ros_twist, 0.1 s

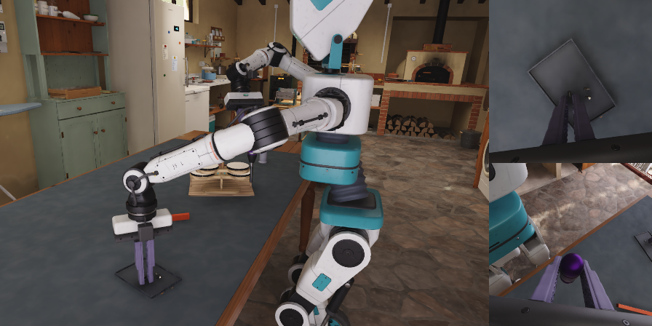R 291 116 1042, -41 46 -79, 75 66 0, 35. L 427 581 778, 0 0 -100, -74 -67 0, 10. Base. Camera -5 1240 1311, 27 -92 -29, -96 -29 4

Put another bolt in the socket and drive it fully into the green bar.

right_twist: {linear: {x: 0.000, y: 0.000, z: 0.000}, angular: {x: 0.00, y: 0.00, z: 0.00}}
right_gripper: {position: 0.025}
left_twist: {linear: {x: 0.004, y: -0.002, z: -0.007}, angular: {x: 0.00, y: 0.00, z: 0.00}}
left_gripper: {position: 0.020}
cmd_vel: {linear: {x: 0.000, y: 0.000}, angular: {z: 0.00}}
